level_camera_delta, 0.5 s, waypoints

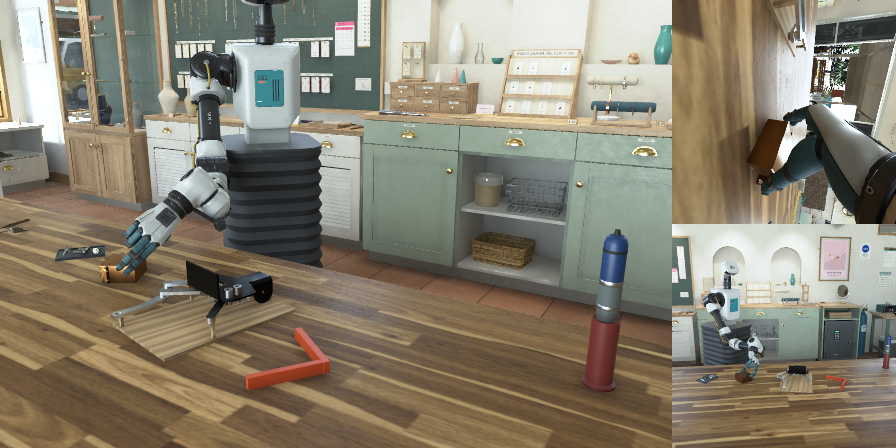R -455 433 1261, -71 70 0, -1 0 -100, 96, tips 15 -13 123, 24 106 124, 6 106 125, -10 40 66, -21 39 60. Base. Camera 474, 0 27 96, 100 0 0

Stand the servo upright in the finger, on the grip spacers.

R485517500500500500500t500501500i500500500m500500500r500501499l500500500 B500500500
